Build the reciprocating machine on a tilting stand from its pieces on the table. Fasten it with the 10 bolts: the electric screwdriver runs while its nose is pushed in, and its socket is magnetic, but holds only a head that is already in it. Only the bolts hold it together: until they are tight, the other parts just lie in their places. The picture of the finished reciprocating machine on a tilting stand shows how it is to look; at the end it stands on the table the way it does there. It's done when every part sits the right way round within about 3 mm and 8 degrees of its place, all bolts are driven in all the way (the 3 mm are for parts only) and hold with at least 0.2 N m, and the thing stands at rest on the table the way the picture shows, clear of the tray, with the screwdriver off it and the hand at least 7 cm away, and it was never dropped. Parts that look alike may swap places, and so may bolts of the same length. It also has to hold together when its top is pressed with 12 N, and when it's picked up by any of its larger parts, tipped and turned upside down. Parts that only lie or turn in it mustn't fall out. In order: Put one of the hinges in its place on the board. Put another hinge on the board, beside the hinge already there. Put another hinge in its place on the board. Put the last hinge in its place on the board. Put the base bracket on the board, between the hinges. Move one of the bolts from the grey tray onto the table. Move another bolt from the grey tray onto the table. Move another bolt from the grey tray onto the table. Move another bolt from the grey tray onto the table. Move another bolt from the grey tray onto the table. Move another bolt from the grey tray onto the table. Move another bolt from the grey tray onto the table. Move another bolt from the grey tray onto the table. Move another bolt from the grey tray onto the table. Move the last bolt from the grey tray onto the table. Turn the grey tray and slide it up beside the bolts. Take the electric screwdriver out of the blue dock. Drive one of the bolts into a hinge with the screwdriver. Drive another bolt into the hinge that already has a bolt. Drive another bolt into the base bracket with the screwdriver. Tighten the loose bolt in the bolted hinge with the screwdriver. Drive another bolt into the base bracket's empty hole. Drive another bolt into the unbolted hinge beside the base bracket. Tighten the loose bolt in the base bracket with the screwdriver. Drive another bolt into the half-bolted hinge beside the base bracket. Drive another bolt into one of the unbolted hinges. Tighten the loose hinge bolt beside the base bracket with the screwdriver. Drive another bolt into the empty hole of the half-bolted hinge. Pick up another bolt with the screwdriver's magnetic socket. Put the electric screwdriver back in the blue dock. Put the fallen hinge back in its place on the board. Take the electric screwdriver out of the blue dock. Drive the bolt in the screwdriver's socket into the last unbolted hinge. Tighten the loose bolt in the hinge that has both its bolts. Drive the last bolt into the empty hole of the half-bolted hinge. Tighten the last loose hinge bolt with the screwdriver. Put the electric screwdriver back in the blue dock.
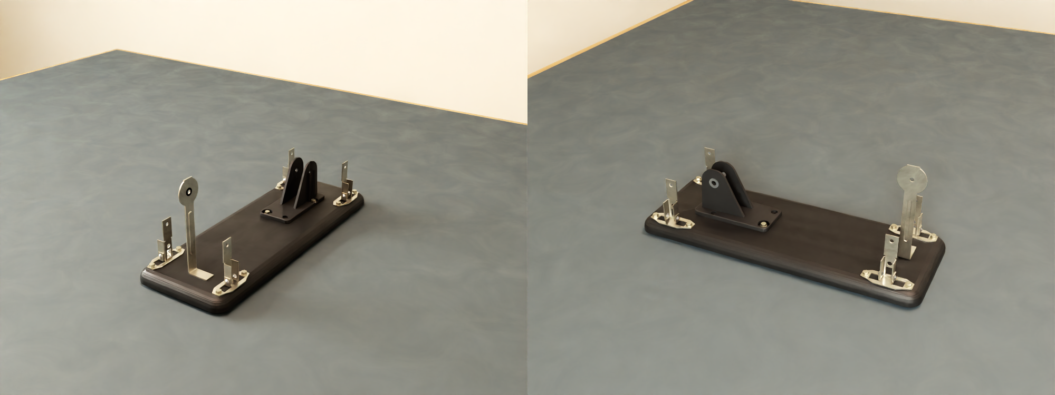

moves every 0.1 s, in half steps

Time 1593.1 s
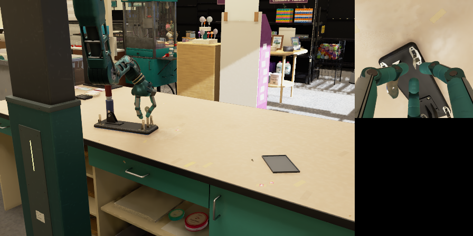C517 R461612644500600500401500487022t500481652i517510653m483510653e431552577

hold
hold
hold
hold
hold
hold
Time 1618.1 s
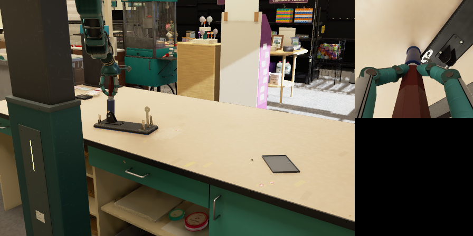C517 R417598697500600500466500406018t500483649i511507651m481511653e419529616

R488504498t499516492i473489482m534479473
R486504497t499516492i473489482m534479473
R484504497t499515493i473490482m534479473
R486504497t499515493i473489482m536478471
Rt499515493i473490482
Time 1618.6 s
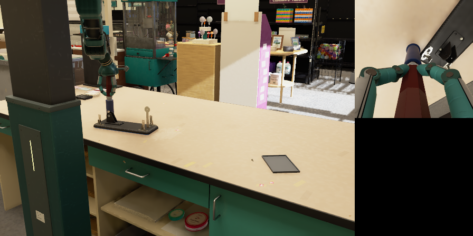C517 R415598696501600500465501406018t500483649i512507651m481511652e418530615

Rt499515493i473489482
Rt499515493i473490482m535479472
R490506499t499515493i473490482m535479471
Rt499515493i472490482
Rt499515493i472490482m536479470
R492506497t499515493i472490482
Rt499515493i472490481
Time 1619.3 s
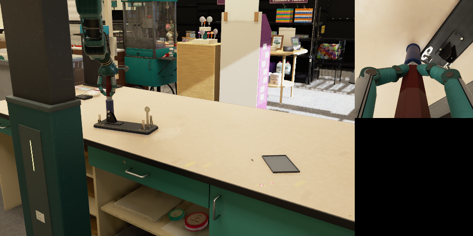C517 R415598696501600501465501406018t500483650i512507651m481511652e418530615

Rt499515493i472490481
Rt499515493i472490481
Rt499514493i472490481
Rt499514493i472490481
Rt499514493i472490481
Rt499514494i472490482
Rt499514494i472490482
Rt499514494i472490482
Rt499514494i472490482
Rt499514494i472490481m537479469
Rt499514494i472490481m537480469
Rt499513494i472490481m537480469
Rt499513494i472490481m536480469
Rt499513494i472490481m537480469
Rt499513494i472490481m537480469
Rt499513494i472491481m536480469
Rt499513495i472491482m536480470
Rt499513494i472491481m537480469
Rt499513495i472491482m537480469
Rt499513495i472491482m537480469
Rt499513494i472491481m537480469
Rt499513495i472491482m537480469
Rt499512495i472491482m537480469
Rt499512495i472491482m537480469
Rt499512495i472491482m537480469
Rt499512495i472491482m537480469
Rt499512495i472491482m537480469
Rt499512495i471491482m537480469
Rt499512495i471491482m537480469
Rt499512495i471491481m537480469
Rt499512495i471491481m537480469
Rt499512495i471491481m537480469
Rt499512495i471491481m537480469
Rt499512495i471491481m537480469
Rt499512495i471491481m537481469
Rt499511495i471491481m537481469
Rt499511495i471491481m537480469
Rt499511495i471491481m537480468
Rt499511495i471491481m537481469
Rt499511495i471491481m537481469
Rt499511496i471491481m537481469
Rt499511496i471491481m537481469
Rt499511496i471491481m537481469
Rt499511496i471491481m537481469
Rt499511495i471491481m537481468
Rt499511495i471492481m537481468
Rt499511495i471492481m537481469
Rt499511496i471492481m537481470
Rt499511496i471492481m537481470
Rt499511496i471492481m537481470
Rt499511495i471492481m537481469
Rt499511495i471492481m537481469
Rt499511495i471492481m537481469
Rt499510496i471492481m537481470
Rt499510496i471492481m537481470
Rt499510496i471492481m537481470
Ri471492481m537481469
Rt499510496i471492481m537481470
Rt499510496i471492481m537481470
Rt499510496i471492481m537481470
Ri471492481m537481469
Ri471492481m537481469
Rt499510496i471492481m537481470
Rt499510496i471492481m537481470
Rt499510496i470492481m537481470
Rt499510496i470492481m537481470
Rt499510496i470492481m537481470
Rt499510496i470492481m537481470
Rt499510496i470492481m537481470
Rt499510496i470492481m537481470
Rt499510496i470492481m537481470
Rt499510496i470492481m537481470
Ri470492481m537481470
Ri470492481m537481470
Ri470493481m537481470
Ri470493481m537481470
Ri470493481m537481470
Ri470493481m537481469
Ri470493481m537481469
Ri470493481m537481470
Ri470493481m537481470
Ri470493481m537481470
Ri470493481m537481469
Ri470493481m537481469
Ri470493481m537481470
Ri470493481m537481470
R492506499i470493481m537481470
Ri470493481m537481469
Ri470493481m537481469
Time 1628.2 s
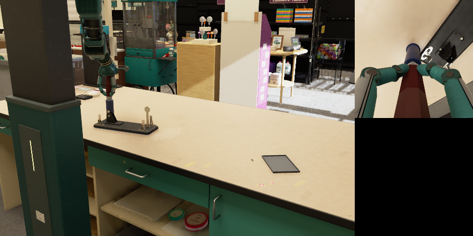C517 R415598696501600501466501406018t500483651i512507651m481511652e418530615

Ri470493481m537481469
Ri470493481m537481470
Ri470493481m537481470
Ri470493481m537481469
Ri470493481m537481469
Ri470493481m537481469
Ri470493481m537481470
Ri470493481m537481470
Ri470493481m537481469
Ri470493481m537481469
Ri470493481m537481469
Ri470493481m537481470
Ri470493481m537481470
Ri470493481m537481469
Ri470493481m537481469
Ri470494481m537481469
Ri470494481m537481469
Ri470494481m537481469
Ri469494481m537481469
Ri469494481m537481469
Ri469494481m537481469
Ri469494481m537481469
Ri469494481m537481469
Ri469494481m537481469
Ri469494481m537481469
Ri469494481m537481469
Rt500509496i469494481m537481469
Ri469494481m537481469
Ri469494481m537481469
Ri469494481m537481469
Ri469494481m537481469
Ri469494481m537481469
Ri469494481m537481469
Ri469494481m537481469
Ri469494481m537481469
Ri469494481m537481469
Ri469494481m537481469
Ri469494481m537481469
Ri469494481m537481469
Ri469494481m537481469
Ri469494481m537481469
Ri469494481m537481469
Ri469494481m537481469
Ri469494481m537481469
Ri469494481m537481469
Ri469494481m537481469
Rt500507498i477494488m528486481
Rt500502499i493499497m509495496
Rt500499500i501500500m499500500
Rt500499500i501501500m499501500
Rt500498500i501501500m498501500
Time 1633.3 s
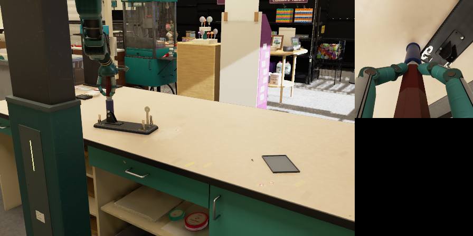C517 R414598696500600500466500406023t500480651i514508652m480511652e418530615

Rt500498500i501501500m498501500
Rt500494500i506504500m495503500
Rt500486501i515509500m490506500
Rt500478500i522513499m486508500
Rt500485501i516509500m490506500
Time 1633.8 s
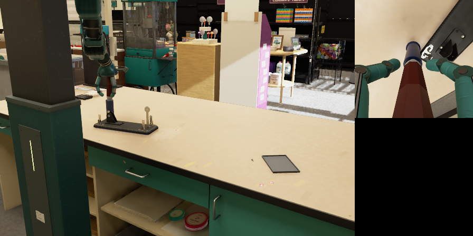C517 R413598696500600500466500406057t500462652i531518652m469518653e417530615

Rt500495500i507504500m495503500
hold
Rt500502500
hold
hold
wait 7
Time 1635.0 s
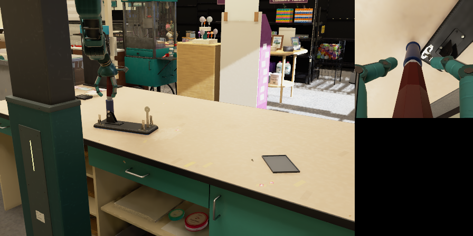C517 R414598696500600500466500406062t500461652i535520652m466520653e418530615

hold
hold
hold
hold
hold
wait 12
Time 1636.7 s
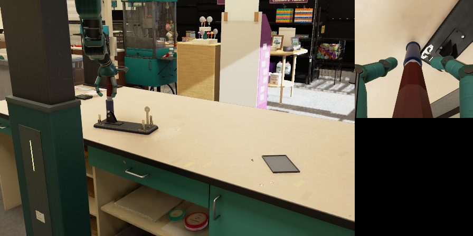C517 R414598696500600500466500406062t500461652i535520652m466520653e418530615

hold
hold
hold
hold
hold
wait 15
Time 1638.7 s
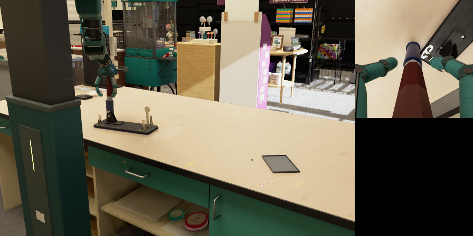C517 R414598696500600500466500406062t500461652i535520652m466520653e418530615

hold
R500500500499500502500
R502498501500500506500
R504496501499500508500
R504498501499500508500
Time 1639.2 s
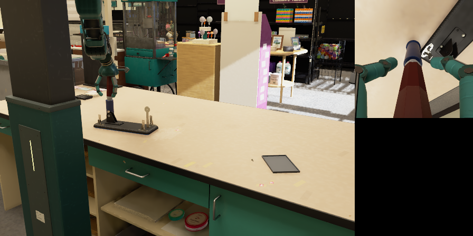C517 R414598696495600500466498406062t500461652i535520652m466520653e419530615

R504498501500500506500
R504498501500500506500
hold
R500498500499500502500
hold
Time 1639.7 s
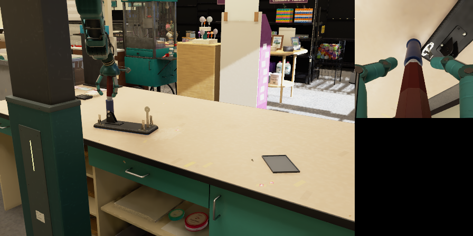C517 R414598696492600499466496406062t500461652i535520652m466520653e420530615

hold
hold
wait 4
R500504500
R500506500
R500508500
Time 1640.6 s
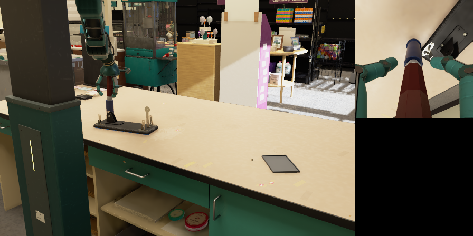C517 R414599696492600499466496406062t500461652i535520652m466520653e420530616

R500508500
R500506500
hold
hold
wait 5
Rt500504500i496498500m505497500
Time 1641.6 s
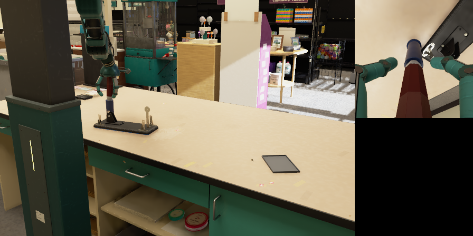C517 R414599697492600500466497406062t500461652i535520652m466520653e420529616

hold
Rt500504500i496498500
Rt500504500i496498500m505497500
Rt500504500i496498500m505497500
Rt500504500i496498500
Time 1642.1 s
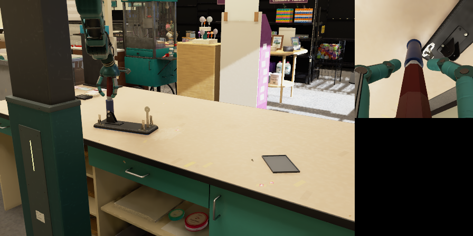C517 R414599697492600500466497406047t500468652i528516652m474515653e420529616

Rt500504500i496498500m505497500
Rt500504500i496498500m505497500
Rt500504500i496498500
Rt500504501i496498501m505497500
Rt500504501i496498501m505497500
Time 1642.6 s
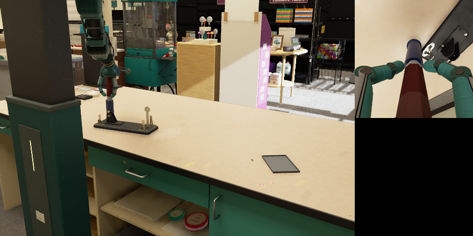C517 R414599697492600500466497406035t500473652i524514652m480512653e420529616

Rt500504500i496498500m505497500
Rt500506500i495497500m501500500
Rt500503499i495497499
Rt500504498i495497498m506497497
Rt500513494i484491491m519489490
Rt500522489i473485483m529483481
Rt500526486i469483479m533481477
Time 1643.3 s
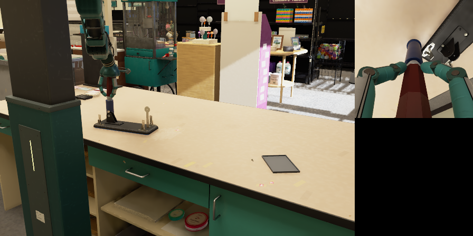C517 R414599697492600500466497406026t500478652i519511652m483510652e420529616

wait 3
Rt500524487
hold
R498492499
R496474499499500496500
R496450501500500494500
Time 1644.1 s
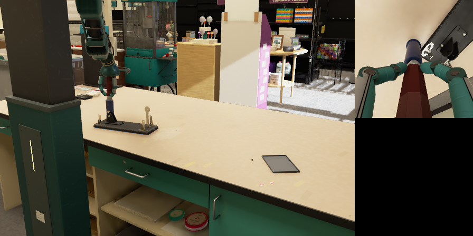C517 R414597696493600499466497406025t500478652i518511652m483510652e420530615

R496430501501500492500i470484479m532481477
R498422499
R498420499501500496500m532481477
R500422500i470484479m532481477
R499424502499500497500i470484479m532481477
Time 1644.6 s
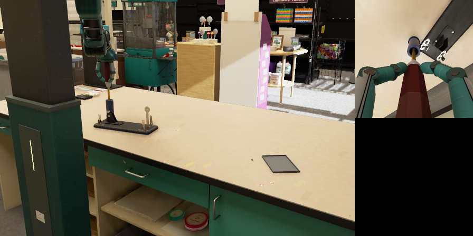C517 R413578696498600500466500406025t500478652i518511652m483510652e418530615

R500434500i470484479m532481477
R500448500499500497500i470484479m532481477
R501466498i470484479m532481477
Ri470484479m532481477
Ri470484479m532481477
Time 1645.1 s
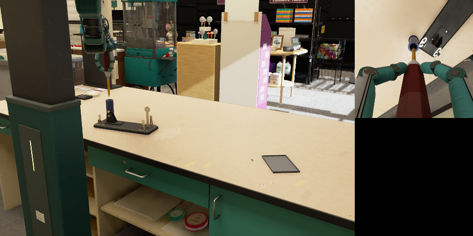C517 R413567696499600500466499406025t500478652i518511652m483510652e417527617

Ri470484479m532481477
Ri470484479m532481477
Ri470484479m532481477
Ri470484479m532481477
Ri470484479m532481477
Ri470484479m532481477
Ri470484479m532481477
Ri470484479m532481477
Ri470484479m531481477
Ri470484479m531481477
Ri470485479m531481477
Ri470485479m531481477
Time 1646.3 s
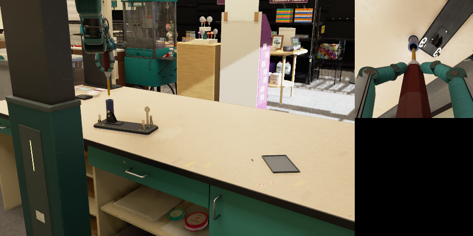C517 R414567696499600499466499406025t500478652i518511652m483510652e417527617

Ri470485479m531481477
Ri470485479m531481477
Ri470485479m531481477
Ri470485479m531481477
Ri470485479m531481477
Ri470485479m531481477
Ri470485479m531481477
Ri470485479m531481477
Ri470485479m531481477
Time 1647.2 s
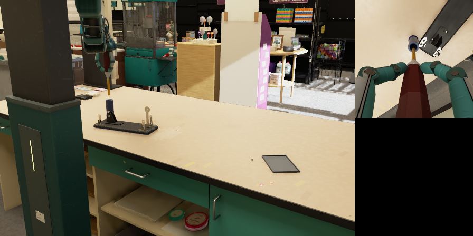C517 R414567696499600499466499406025t500478652i518511652m483510652e417527617

Ri470485479m531481477
Rt499524487i470485479m531481477
Rt499524487i469485479m531481477
Rt499524487i469485479m531481477
Rt499524487i469485479m531481477
Rt499524487i469485479m531480477
Rt499524487i469485479m531480477
Rt499524487i469485479m531480477
Rt499524487i469485479m531480477
Rt499524487i469486479m531480477
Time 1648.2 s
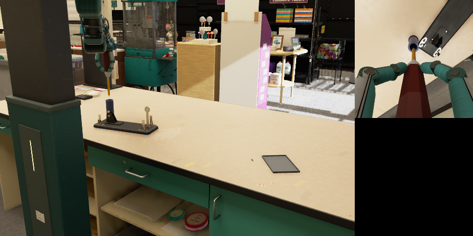C517 R413567696499600499466499406025t500478652i518510652m483510652e417527617

Rt499524487i469486479m531480477
Rt499524487i469486479m531480477
Rt499524487i469486479m531480477
Rt499524487i469486479m531480477
Ri469486480m531480477
Ri469486480m531480477
Rt499524487i469486479m531480476
Rt499524487i469486479m531480476
Rt499524487i469486479m531480476
Ri469486480m532480477
Ri469486480m532480477
Rt499524487i469486479m532480476
Rt499524487i469486479m532480476
Rt499524487i469486479m532480476
Ri469486480m532480477
Rt499524488i469486480m531480477
Rt499524488i469486480m532480477
Rt499524487i469486480m532480476
Rt499524487i469486480m532480476
Ri469486480m531480477
Rt499524488i469486480m531480477
Rt499524487i469486480m532480476
Rt499524487i469486480m532480476
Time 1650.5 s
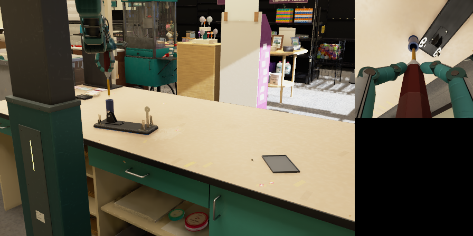C517 R413567696499600499466499406025t500478652i518511652m483510652e417527617

Rt499524487i469487480m532480476
Rt499524488i469487480m531480477
Rt499524487i470487480m531480476
Rt499524487i470487480m532480476
Rt499524487i470487480m532480476
Rt499524487i470487480m532480476
Rt499524487i470487480m531480476
Rt499524487i470487480m531480476
Rt499524487i470487480m532480476
Rt499524487i470487480m532480476
Rt499524487i470487480m532480476
Rt499524487i470487480m531480476
Rt499524487i470487480m531480476
Rt499524487i470487480m532480476
Rt499524487i470487480m532480476
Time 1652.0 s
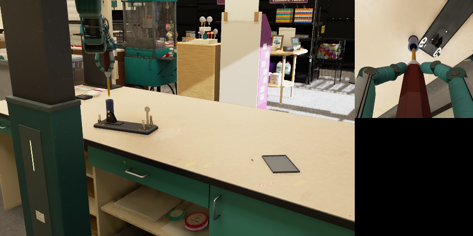C517 R413567696499600499466499406025t500478652i518511652m483510652e417527617

Rt499524487i470487480m532480476
Rt499524487i470487480m531480476
Rt499524487i470487480m531480476
Rt499524487i470487480m531480476
Rt499524487i470487480m532480476
Rt499524487i470487480m532480476
Rt499524487i470487480m531480476
Rt499524488i470488481m531480477
Rt499523488i470488481m531480477
Rt499523488i470488481m532480476
Rt499523488i470488481m532479476
Rt499524488i470488481m532480476
Rt499524488i470488481m531480477
Rt499523488i470488481m531480477
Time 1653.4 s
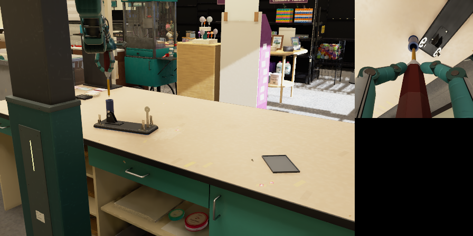C517 R413567696499600499466499406025t500478652i518511652m483510652e417527617

Rt499523487i470488480m532480476
Rt499523488i470488481m532479476
Rt499523488i470488481m532480476
R505490491500502500500t499523488i470488481m531480477
R514482479500506500500t499523488i470488481m531480477
R533482461500514500500t499523488i470488481m532480476
R552490438500524500500t499523488i470488481m532479476
